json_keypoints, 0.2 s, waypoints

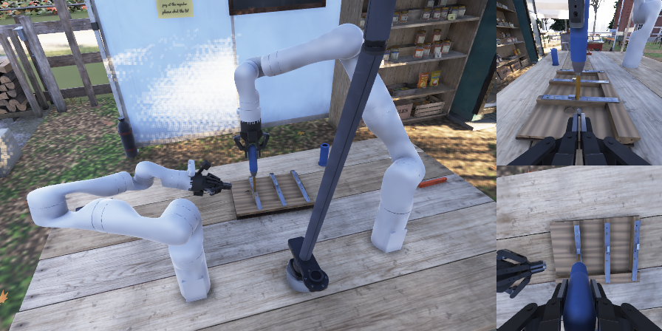R 422 43 983, -1 -1 -100, -15 -99 1, 32. L 421 162 851, -3 -93 -36, -100 3 2, 2. Camera -545 268 1596, 81 -17 -56, -24 -97 -5
{"right": {"points": [422.5, 44.8, 1103.2, 425.5, 69.0, 982.8, 418.0, 17.7, 983.5]}, "left": {"points": [424.4, 274.1, 894.1, 409.7, 162.3, 851.5, 431.7, 161.7, 851.1]}}

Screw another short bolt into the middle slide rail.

{"right": {"points": [422.4, 44.5, 1098.0, 424.5, 64.0, 977.7, 418.3, 22.2, 978.2]}, "left": {"points": [424.8, 273.1, 893.5, 410.2, 161.0, 851.7, 431.3, 160.3, 851.6]}}
